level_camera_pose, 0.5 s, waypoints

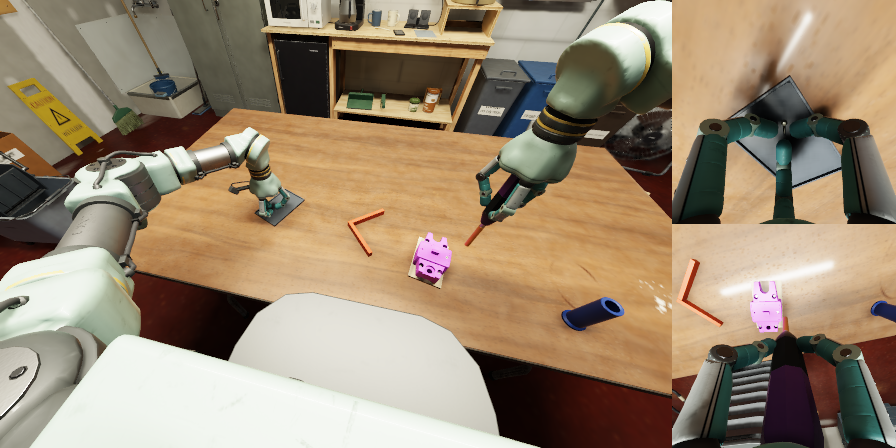R 309 316 299, 0 100 0, 55 0 -83, 25, tips 0 -18 145, 20 12 146, -18 10 145. L -216 562 519, 0 100 0, -76 0 65, 15, tips 0 16 133, 14 -8 132, -14 -8 132. Base. Camera 568, 0 78 63, 100 0 0
R577579325500600500555500417025t500500500i500500500m500500500 L446641380500600500424500565015t500500500i500500500m500500500 B500500500

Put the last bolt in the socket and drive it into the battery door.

R577579325500600500555500417010t502521488i465480473m531488480 L446641380500600500424500565016
